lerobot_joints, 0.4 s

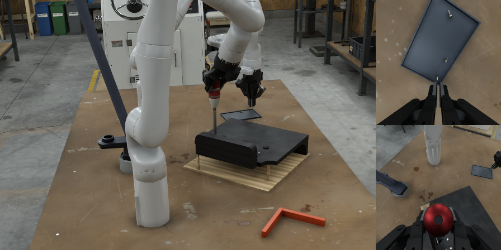R joints 26 10 0 112 -39 65 -69, 280 -20 284, -27 51 -82, 88 47 0, 37. L joints -48 52 -52 105 53 51 108, 488 454 45, 0 0 -100, -67 74 0, 4. Camera 100 -1606 814, 5 92 -38, 100 -7 -4
{"right_j1.pos": 26.5, "right_j2.pos": 9.8, "right_j3.pos": 0.0, "right_j4.pos": 111.8, "right_j5.pos": -39.5, "right_j6.pos": 65.5, "right_j7.pos": -69.4, "right_grip.pos": 44, "left_j1.pos": -47.9, "left_j2.pos": 52.4, "left_j3.pos": -51.9, "left_j4.pos": 104.5, "left_j5.pos": 53.3, "left_j6.pos": 51.4, "left_j7.pos": 107.9, "left_grip.pos": 5}

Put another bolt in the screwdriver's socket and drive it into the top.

{"right_j1.pos": 26.4, "right_j2.pos": 10.5, "right_j3.pos": -0.1, "right_j4.pos": 113.0, "right_j5.pos": -39.9, "right_j6.pos": 64.0, "right_j7.pos": -68.2, "right_grip.pos": 32, "left_j1.pos": -47.7, "left_j2.pos": 52.6, "left_j3.pos": -51.7, "left_j4.pos": 104.6, "left_j5.pos": 53.5, "left_j6.pos": 51.0, "left_j7.pos": 107.6, "left_grip.pos": 8}
